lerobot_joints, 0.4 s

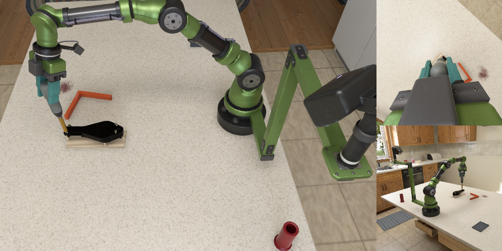R joints 1 43 7 50 -16 86 -71, 595 73 230, 24 25 -94, 74 -67 1, 38. Camera 249 765 891, -5 -64 -77, -100 8 0
{"j1.pos": 1.2, "j2.pos": 43.3, "j3.pos": 6.9, "j4.pos": 49.9, "j5.pos": -15.5, "j6.pos": 85.9, "j7.pos": -71.3, "grip.pos": 40}

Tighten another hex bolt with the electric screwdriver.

{"j1.pos": 1.1, "j2.pos": 43.8, "j3.pos": 6.8, "j4.pos": 48.4, "j5.pos": -16.2, "j6.pos": 87.7, "j7.pos": -71.7, "grip.pos": 30}
